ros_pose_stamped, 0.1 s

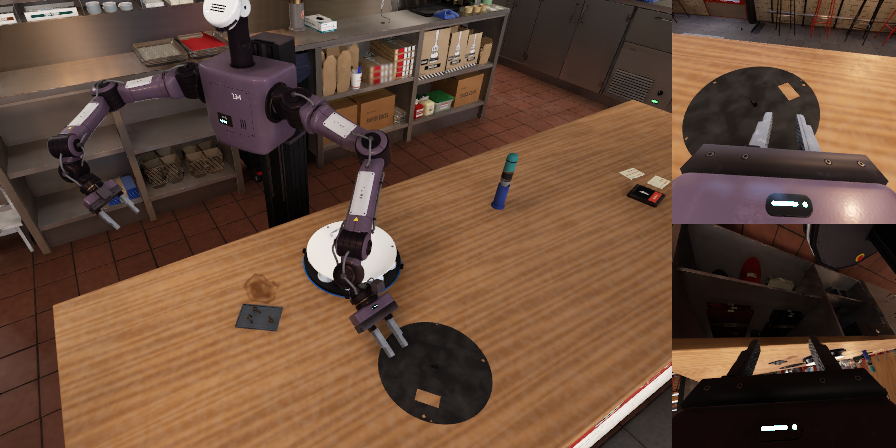R 502 -185 71, -9 71 -70, -99 0 14, 70. L 500 770 55, 32 81 -50, 92 -39 -5, 33. Base. Camera 1082 936 928, -67 -38 -64, -50 87 0
right_pose: {position: {x: 0.5023, y: -0.1849, z: 0.0711}, orientation: {x: -0.632, y: 0.672, z: 0.314, w: 0.226}}
right_gripper: {position: 0.0699}
left_pose: {position: {x: 0.5002, y: 0.7699, z: 0.0551}, orientation: {x: -0.728, y: -0.469, z: -0.405, w: 0.292}}
left_gripper: {position: 0.0328}
base: {forward: 0.0000, left: 0.0000, turn_left: 0.000}

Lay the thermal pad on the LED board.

right_pose: {position: {x: 0.5023, y: -0.1849, z: 0.0710}, orientation: {x: -0.632, y: 0.672, z: 0.314, w: 0.226}}
left_pose: {position: {x: 0.4840, y: 0.8178, z: 0.0520}, orientation: {x: -0.694, y: -0.510, z: -0.401, w: 0.311}}
left_gripper: {position: 0.0329}
